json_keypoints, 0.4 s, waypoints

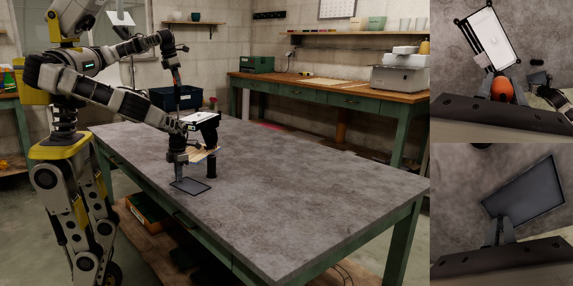R 428 -16 786, -1 0 -100, 46 -89 -1, 10. L 411 255 1133, 24 8 -97, 32 -95 0, 34. Base. Camera 567 -1196 1336, 1 95 -32, 100 -1 0
{"right": {"points": [429.3, -16.9, 905.8, 421.4, -2.9, 785.9, 435.6, -29.9, 785.7]}, "left": {"points": [381.9, 245.1, 1249.1, 419.7, 229.3, 1133.1, 402.2, 280.4, 1133.0]}, "base": [0.0, 0.0, 0.000]}

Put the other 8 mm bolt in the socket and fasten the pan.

{"right": {"points": [428.4, -16.5, 898.1, 420.9, -2.4, 778.2, 435.1, -29.4, 778.0]}, "left": {"points": [381.8, 245.1, 1247.6, 418.0, 233.9, 1131.6, 403.8, 275.6, 1131.5]}}
